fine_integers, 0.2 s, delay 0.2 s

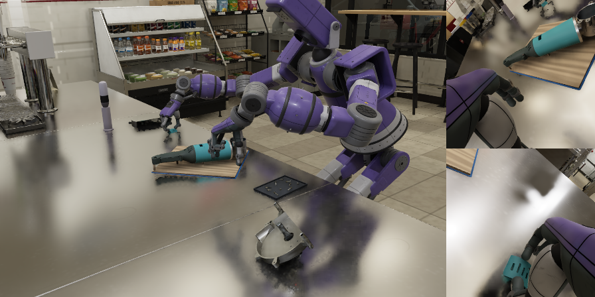R 588 -468 4, 0 0 -100, 88 48 0, 17, tips 18 24 107, 17 68 108, 7 44 66, -10 42 58. L 583 236 126, 8 3 -100, -44 90 -1, 80, tips 15 1 124, 24 -94 126, 7 -95 125, -10 -40 66. Base. Camera 978 1305 572, -32 -88 -34, -94 35 -2
58785,-46838,367,-15971,-27033,49,1671,1807,2413,10687,1744,6779,10802,651,4389,6601,-997,4179,5835,58282,23644,12576,-6902,29741,167,8031,1483,79,12448,2385,-9433,12557,674,-9471,12549,-985,-4040,6584,0,0,0

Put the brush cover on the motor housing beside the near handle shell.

58930,-46705,6358,-15980,-27048,43,205,1816,2719,10566,1769,6366,10642,649,4389,6648,-993,4101,5893,58287,23646,12579,-6914,29735,170,8025,1491,120,12443,2388,-9472,12563,667,-9554,12535,-985,-4034,6523,-4,5,0
